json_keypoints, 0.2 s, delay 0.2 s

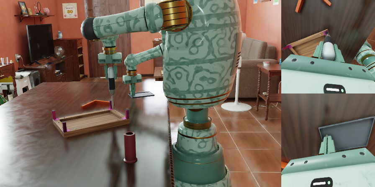R 480 -375 15, -1 0 -100, -75 -66 0, 2. L 443 -24 196, 1 -2 -100, -95 -30 0, 32. Base. Camera -227 1250 483, 36 -90 -26, -93 -37 -3
{"right": {"points": [481.5, -375.1, 135.1, 488.5, -367.4, 15.1, 472.2, -381.7, 15.2]}, "left": {"points": [441.7, -20.7, 315.5, 418.1, -31.4, 195.5, 467.7, -15.8, 195.6]}, "base": [0.0, 0.0, 0.000]}

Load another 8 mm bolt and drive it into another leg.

{"right": {"points": [482.1, -375.2, 134.7, 488.6, -367.9, 14.7, 473.2, -381.4, 14.8]}, "left": {"points": [442.2, -19.9, 310.3, 422.7, -29.7, 190.4, 463.3, -16.9, 190.3]}, "base": [0.0, -0.1, 0.000]}
